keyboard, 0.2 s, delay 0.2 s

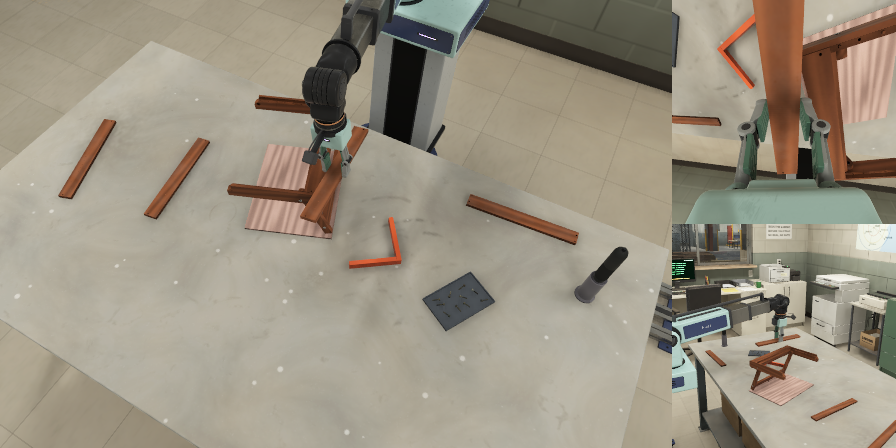R 3 933 775, 10 99 -5, -90 11 41, 36. Base. Camera 1177, 0 83 55, 100 0 0

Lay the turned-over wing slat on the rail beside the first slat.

> a22 f3 w36 k1 q5 l1 x11
